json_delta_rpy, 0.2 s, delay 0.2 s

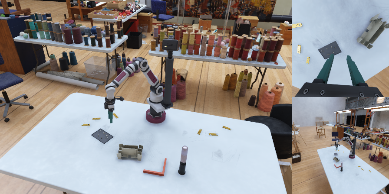R 424 84 205, 9 0 -100, 15 99 1, 42. Camera 774 1251 1174, -40 -73 -55, -88 48 0

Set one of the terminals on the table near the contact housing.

{"arm": {"position": {"x": 16.4, "y": -36.5, "z": -21.2}, "rotation": {"roll": -0.5, "pitch": -1.1, "yaw": -2.0}}}
